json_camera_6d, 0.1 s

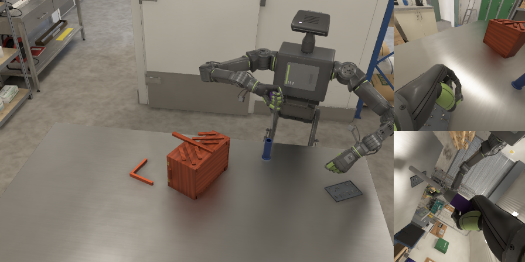R 366 -102 1742, 36 72 -60, 92 -15 37, 0, tips 36 63 103, 20 35 71, 5 34 70, -9 31 65, -21 38 55. L 592 160 1804, -46 38 80, 64 -47 60, 0, tips 16 -42 105, 20 -51 107, 6 -45 62, -10 -43 56, -22 -42 51. Base. Camera 2090, 1 -80 -60
{"right": {"position": [0.366, -0.102, 1.742], "rotation": [-0.175, 0.680, 0.712, 0.916, -0.152, 0.371], "gripper": 0.000, "thumb": [0.036, 0.063, 0.103], "index": [0.020, 0.035, 0.071], "middle": [0.005, 0.034, 0.070], "ring": [-0.009, 0.031, 0.065], "little": [-0.021, 0.038, 0.055]}, "left": {"position": [0.592, 0.160, 1.804], "rotation": [-0.608, -0.793, 0.025, 0.643, -0.474, 0.601], "gripper": 0.000, "thumb": [0.016, -0.042, 0.105], "index": [0.020, -0.051, 0.107], "middle": [0.006, -0.045, 0.062], "ring": [-0.010, -0.043, 0.056], "little": [-0.022, -0.042, 0.051]}, "base": [0.000, 0.000, 0.000]}

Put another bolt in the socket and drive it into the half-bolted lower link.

{"right": {"position": [0.339, -0.124, 1.749], "rotation": [-0.205, 0.678, 0.706, 0.912, -0.129, 0.389], "gripper": 0.000, "thumb": [0.034, 0.065, 0.102], "index": [0.021, 0.044, 0.057], "middle": [0.005, 0.043, 0.058], "ring": [-0.010, 0.043, 0.052], "little": [-0.020, 0.038, 0.055]}, "left": {"position": [0.595, 0.166, 1.795], "rotation": [-0.729, -0.679, 0.088, 0.559, -0.516, 0.649], "gripper": 0.000, "thumb": [0.020, -0.053, 0.099], "index": [0.022, -0.040, 0.100], "middle": [0.006, -0.045, 0.063], "ring": [-0.010, -0.043, 0.056], "little": [-0.022, -0.042, 0.051]}, "base": [0.000, 0.000, 0.000]}
